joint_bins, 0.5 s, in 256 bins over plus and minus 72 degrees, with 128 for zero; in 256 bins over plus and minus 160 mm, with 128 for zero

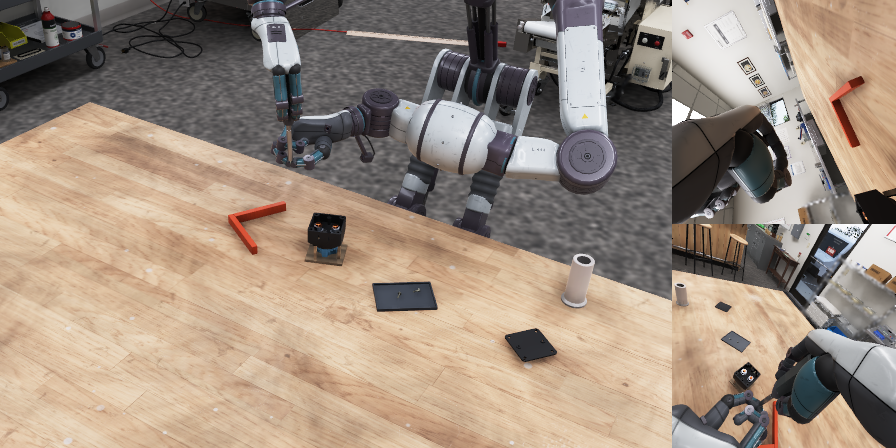R joints 102 55 -79 121 70 -61 30, 647 -107 1046, -3 3 -100, 78 62 -1, 24, tips 15 33 153, 34 78 154, 8 77 154. L joints 59 28 -79 118 -43 -59 2, 647 -101 923, 97 21 -14, -23 96 -13, 0, tips 24 -51 133, 28 -66 135, 9 -55 83. Torso joints 481. Base. Camera 1772 676 1699, -71 -42 -56, -52 85 3

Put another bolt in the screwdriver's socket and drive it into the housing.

129 127 127 132 116 120 152 20 128 128 128 128 128 128 128 128 128 128 128 128 128 128 128 128 0 128 128 128 128 128 128 128 128 128 127 128 128 128
